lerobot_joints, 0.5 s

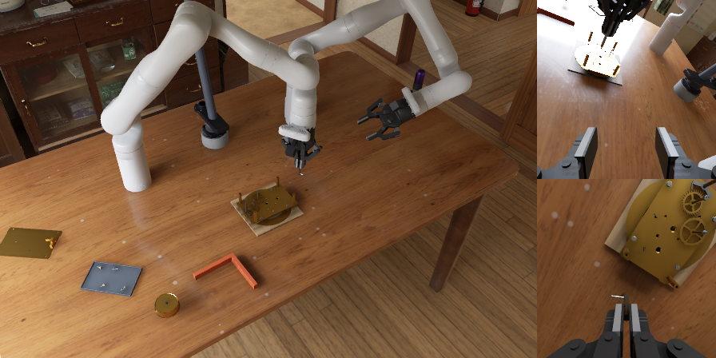R joints 42 39 -12 75 9 67 -112, 422 83 178, 0 -1 -100, -84 -54 0, 5. L joints -51 56 -34 87 -19 90 106, 420 350 191, -30 -85 -42, -89 9 45, 52. Camera 1343 -610 1194, -61 39 -69, 53 85 0
{"right_j1.pos": 42.3, "right_j2.pos": 39.5, "right_j3.pos": -11.9, "right_j4.pos": 75.0, "right_j5.pos": 8.6, "right_j6.pos": 66.6, "right_j7.pos": -112.2, "right_grip.pos": 6, "left_j1.pos": -50.8, "left_j2.pos": 56.0, "left_j3.pos": -33.6, "left_j4.pos": 86.6, "left_j5.pos": -19.0, "left_j6.pos": 89.8, "left_j7.pos": 106.3, "left_grip.pos": 61}

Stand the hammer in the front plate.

{"right_j1.pos": 35.1, "right_j2.pos": 37.9, "right_j3.pos": -19.9, "right_j4.pos": 81.5, "right_j5.pos": 14.0, "right_j6.pos": 63.0, "right_j7.pos": -83.0, "right_grip.pos": 0, "left_j1.pos": -54.4, "left_j2.pos": 42.4, "left_j3.pos": -23.9, "left_j4.pos": 86.0, "left_j5.pos": -11.8, "left_j6.pos": 92.1, "left_j7.pos": 92.1, "left_grip.pos": 67}
